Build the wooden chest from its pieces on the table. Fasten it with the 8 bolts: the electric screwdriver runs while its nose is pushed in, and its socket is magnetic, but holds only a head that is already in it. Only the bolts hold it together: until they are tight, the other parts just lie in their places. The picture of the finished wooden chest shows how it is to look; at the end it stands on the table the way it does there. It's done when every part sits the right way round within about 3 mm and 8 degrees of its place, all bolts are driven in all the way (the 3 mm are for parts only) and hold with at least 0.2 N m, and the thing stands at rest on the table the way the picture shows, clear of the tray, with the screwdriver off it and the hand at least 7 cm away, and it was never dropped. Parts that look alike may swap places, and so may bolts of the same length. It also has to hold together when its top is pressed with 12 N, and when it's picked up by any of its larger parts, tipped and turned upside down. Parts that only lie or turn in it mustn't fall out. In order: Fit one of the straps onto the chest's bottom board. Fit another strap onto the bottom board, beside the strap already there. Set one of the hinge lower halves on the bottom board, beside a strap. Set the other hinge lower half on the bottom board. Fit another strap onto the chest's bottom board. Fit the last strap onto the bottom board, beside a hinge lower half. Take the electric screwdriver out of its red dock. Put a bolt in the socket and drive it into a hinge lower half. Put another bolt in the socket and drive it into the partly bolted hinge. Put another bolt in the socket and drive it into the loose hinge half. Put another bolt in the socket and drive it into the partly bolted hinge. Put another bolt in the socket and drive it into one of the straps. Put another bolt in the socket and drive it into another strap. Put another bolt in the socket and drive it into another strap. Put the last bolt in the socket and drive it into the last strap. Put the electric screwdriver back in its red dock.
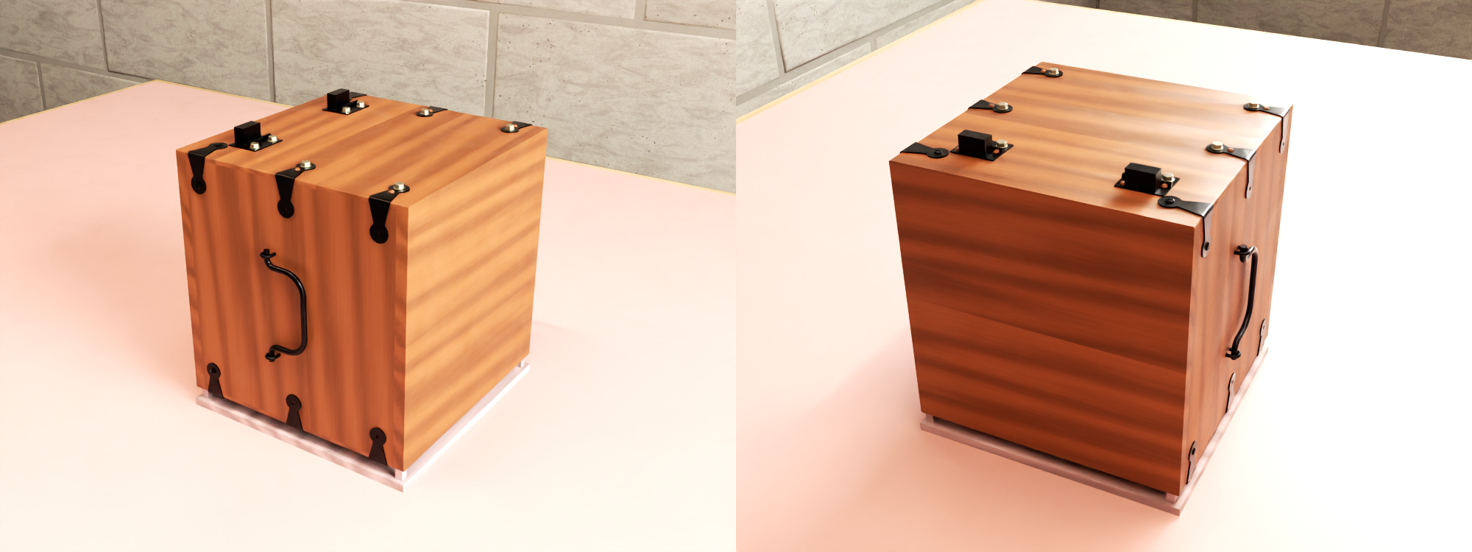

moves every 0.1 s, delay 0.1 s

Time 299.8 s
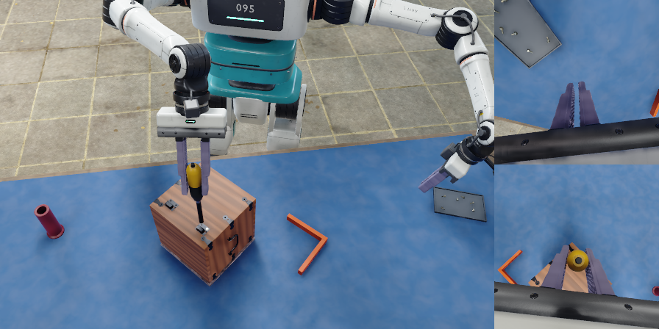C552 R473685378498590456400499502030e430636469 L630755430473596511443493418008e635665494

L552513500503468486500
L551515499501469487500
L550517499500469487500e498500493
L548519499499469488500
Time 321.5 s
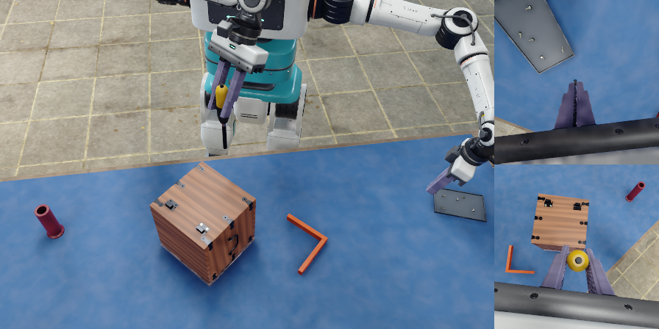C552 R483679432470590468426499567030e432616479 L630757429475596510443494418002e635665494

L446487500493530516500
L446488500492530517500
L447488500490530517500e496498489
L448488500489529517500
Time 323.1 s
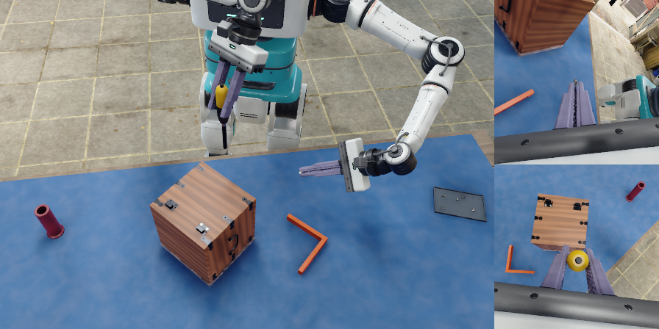C552 R483679432470590468426499567030e432615478 L533734429421554528484437576002e622674473

L447488503478513519500
L447488504479512519500
L448488503479511519500
L450488503480509518500
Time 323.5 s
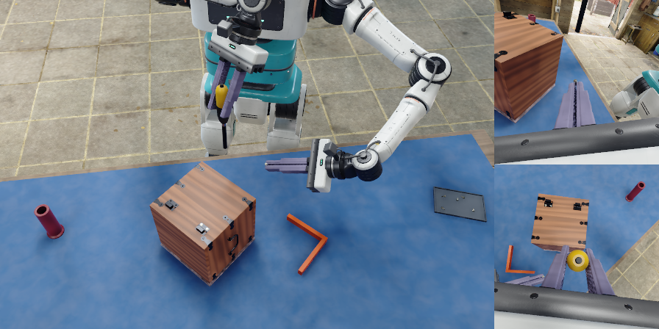C552 R483679432470590468426499567030e432616479 L509729431413539530518467593002e614681465

L454488504483506515500e479513489
L460488505487504511500
L474491505493502505500
L487494504
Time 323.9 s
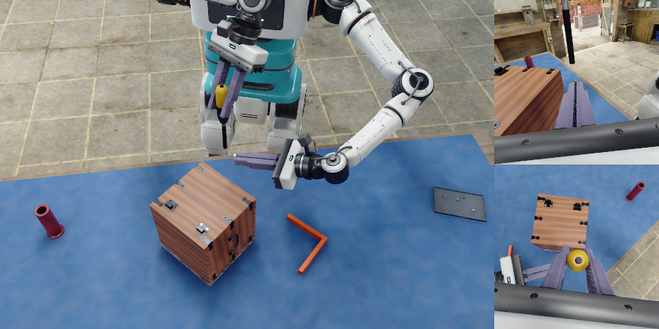C552 R483679432470590468426499567030e432616479 L489723433409527532532498595002e604687460

L495496502
L497498501
L499499500500500501500
hold
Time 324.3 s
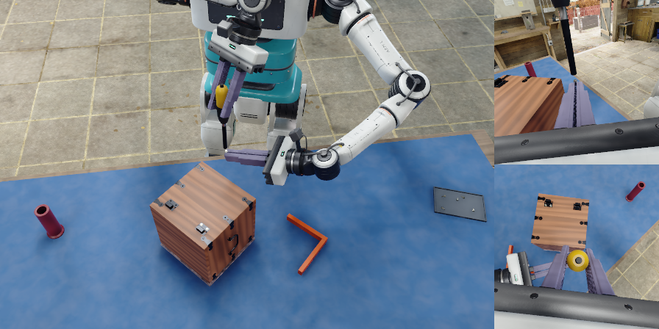C552 R483679432470590468426499567030e432616479 L485721434409526532532499595002e603688459

L500500500500500500500
L500500500
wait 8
R500500500
R500501500
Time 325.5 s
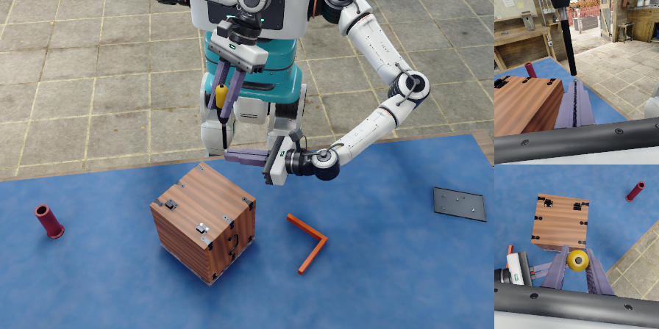C552 R483679432470590468426499567030e432616479 L485721434409526532533500595002e603688459

R499503500
R500504501
R501504501
R501503500
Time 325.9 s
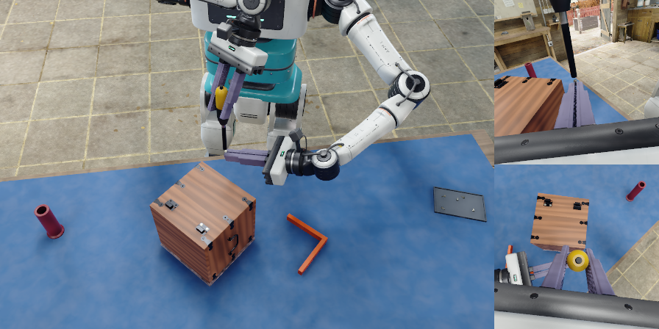C552 R483680432470590468426499567030e432616478 L485721434409526532533500595002e603688459

R500503500
R500502500
R501501500500497500500
R502501499500490500500
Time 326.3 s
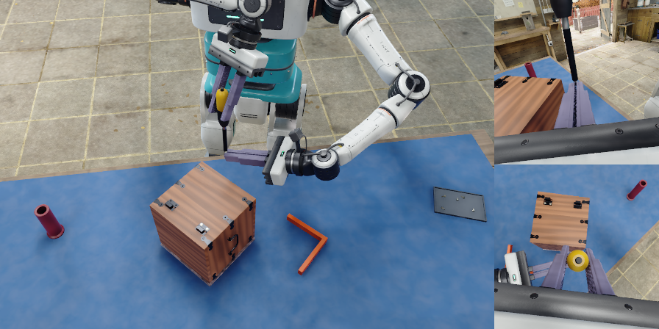C552 R483682432470590468426499567030e432617478 L485721434409526532533500595002e603688459

R502501499500484500500
R501501500500482500500
R502500500500482500500
R502500499501482500500 L500498500
